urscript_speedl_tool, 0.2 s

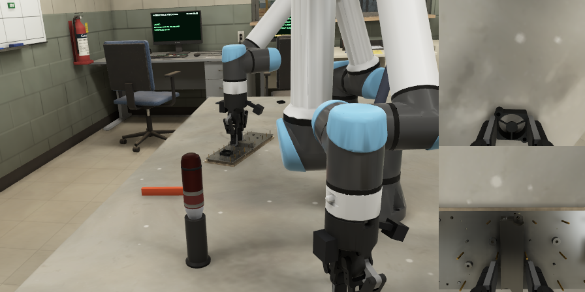R 37 419 1389, 0 100 0, -49 0 -87, 32. L 175 437 566, 0 100 0, 34 1 -94, 32. Camera 463, -2 31 95, 100 5 0

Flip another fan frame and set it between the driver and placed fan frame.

speedl(in_tool([0.000, 0.000, -0.020, 0.00, 0.00, 0.00]), a=5) # right
rq_move(159) # right
speedl(in_tool([0.003, -0.002, -0.029, 0.00, 0.00, 0.00]), a=5) # left
rq_move(166) # left
